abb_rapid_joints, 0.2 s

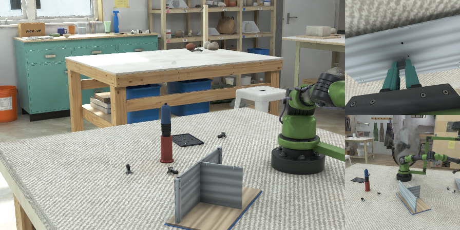R joints -55 71 64 63 -89 72 6, 65 620 45, 1 31 -95, -100 4 0, 17. Camera 1087 1149 540, -46 -85 -23, -88 48 -2
MoveAbsJ [-55.3,70.9,64.4,63.3,-88.8,71.5,6.4], vmax, fine, tool0;
g_MoveTo 17.2;

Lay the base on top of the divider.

MoveAbsJ [-53.4,68.4,66.2,65.3,-89.7,74.2,8.5], vmax, fine, tool0;
g_MoveTo 0.0;
